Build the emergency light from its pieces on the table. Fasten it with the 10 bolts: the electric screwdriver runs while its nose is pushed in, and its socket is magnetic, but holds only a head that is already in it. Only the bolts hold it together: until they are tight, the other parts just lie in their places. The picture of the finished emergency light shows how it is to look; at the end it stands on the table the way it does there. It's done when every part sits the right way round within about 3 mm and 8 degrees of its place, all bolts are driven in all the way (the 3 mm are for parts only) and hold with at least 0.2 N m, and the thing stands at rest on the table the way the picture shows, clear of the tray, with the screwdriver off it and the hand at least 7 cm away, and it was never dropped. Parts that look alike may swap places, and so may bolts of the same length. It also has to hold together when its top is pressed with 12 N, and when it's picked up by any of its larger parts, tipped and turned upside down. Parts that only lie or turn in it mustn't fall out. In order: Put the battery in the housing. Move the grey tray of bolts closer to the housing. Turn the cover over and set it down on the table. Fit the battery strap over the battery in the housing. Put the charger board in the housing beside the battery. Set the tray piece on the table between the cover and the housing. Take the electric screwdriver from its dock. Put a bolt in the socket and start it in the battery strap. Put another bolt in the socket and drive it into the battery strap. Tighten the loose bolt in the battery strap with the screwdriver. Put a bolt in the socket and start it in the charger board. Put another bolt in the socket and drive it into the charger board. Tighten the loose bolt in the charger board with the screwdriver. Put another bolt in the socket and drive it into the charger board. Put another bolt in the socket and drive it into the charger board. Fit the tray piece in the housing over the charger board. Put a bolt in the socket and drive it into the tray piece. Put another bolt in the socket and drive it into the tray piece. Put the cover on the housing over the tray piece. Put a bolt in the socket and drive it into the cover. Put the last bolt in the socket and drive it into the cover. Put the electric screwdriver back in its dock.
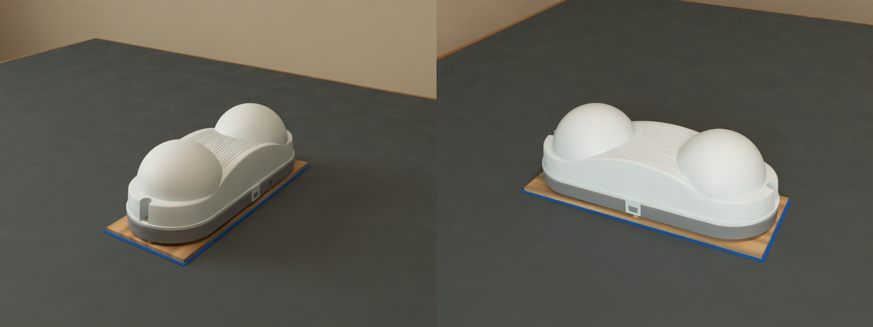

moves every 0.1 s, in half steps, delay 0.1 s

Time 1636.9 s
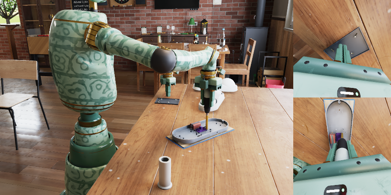C518 R568597519506600498572494431030e515535471 L532624638502600500551499414002e473550676

R502484494507500504500
hold
hold
hold
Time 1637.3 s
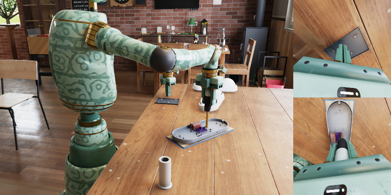C518 R568595519504600501572498431030e515534470 L532624638502600500551499414002e473550676

hold
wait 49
R500494500 L499498496499498502500
R500490500 L499496487495494503500
R497486503500498500500 L503494474490488506500
